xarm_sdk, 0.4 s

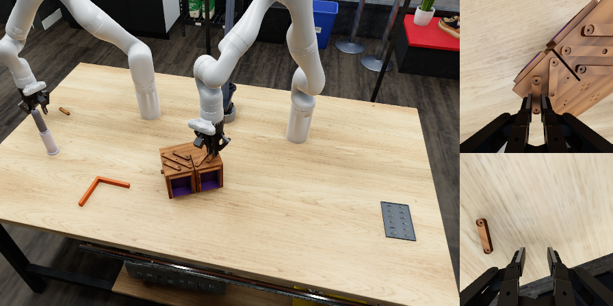R 216 -769 52, 0 0 -100, 90 -43 0, 36. L 389 51 174, 0 0 -100, -27 -96 0, 13. Camera 1250 296 1046, -69 -15 -70, -22 98 1
right.set_servo_cartesian([215.5, -769.1, 51.6, 179.9, 0.0, 64.4])
right.set_gripper_position(363)
left.set_servo_cartesian([389.4, 50.7, 174.0, 179.8, 0.2, -15.5])
left.set_gripper_position(125)

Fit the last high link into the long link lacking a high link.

right.set_servo_cartesian([161.9, -733.2, 52.3, 179.9, 0.0, 65.1])
left.set_servo_cartesian([389.0, 50.5, 164.6, 179.8, 0.2, -15.0])
left.set_gripper_position(0)
